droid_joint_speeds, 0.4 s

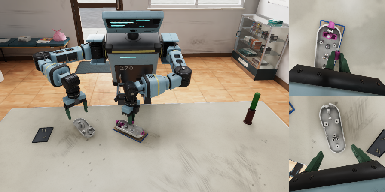R joints 121 65 -94 114 -92 86 11, 465 -327 85, -1 0 -100, 62 -78 0, 90. L joints 114 8 -91 84 83 -87 -49, 507 -23 50, 0 0 -100, -81 58 0, 14. Torso joints 346. Camera 1402 -4 785, -84 5 -54, 6 100 0

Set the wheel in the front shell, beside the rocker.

[0.00, 0.00, 0.00, 0.00, 0.00, 0.00, 0.00, 0.18, -0.04, 0.00, -0.01, -0.03, -0.03, 0.04, -0.03, 1.00, 0.000]
